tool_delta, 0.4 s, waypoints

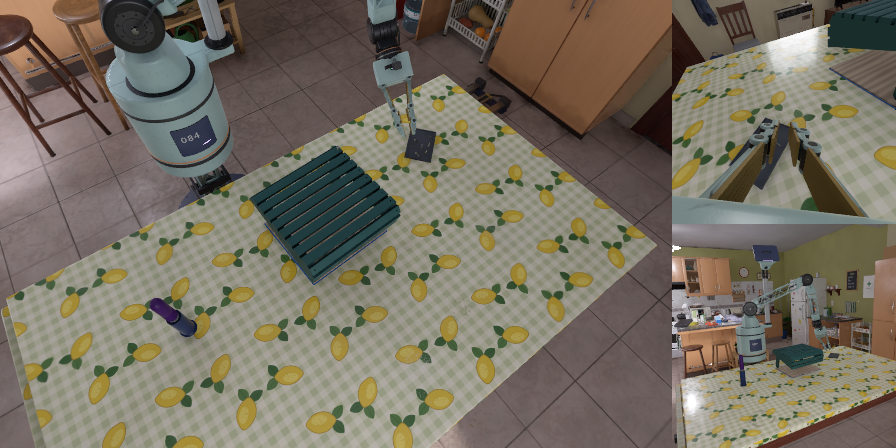R 251 967 935, 28 64 -72, -95 26 -15, 20. Base. Camera 1050, 0 87 50, 100 0 0

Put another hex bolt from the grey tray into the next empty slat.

R453464516515500449500 B500500500
